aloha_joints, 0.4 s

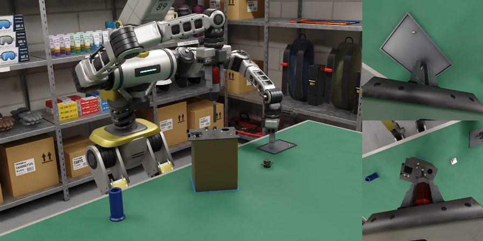R joints 118 4 -90 75 -63 99 -102, 413 45 1109, 0 0 -100, 9 100 0, 33. L joints 51 81 -73 102 -101 70 53, 361 432 776, 0 1 -100, 52 -86 -1, 12. Torso joints 371. Base. Camera 1397 -947 1420, -73 62 -30, 66 75 -4
[0.883, 1.415, -1.274, 1.780, -1.763, 1.221, 0.927, 0.11, 2.063, 0.061, -1.570, 1.302, -1.103, 1.722, -1.777, 0.30, 0.371, 0.000, 0.000, 0.000]

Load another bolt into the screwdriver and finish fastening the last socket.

[0.888, 1.443, -1.266, 1.821, -1.755, 1.234, 0.939, 0.08, 2.064, 0.061, -1.569, 1.302, -1.102, 1.724, -1.777, 0.21, 0.371, 0.000, 0.000, 0.000]
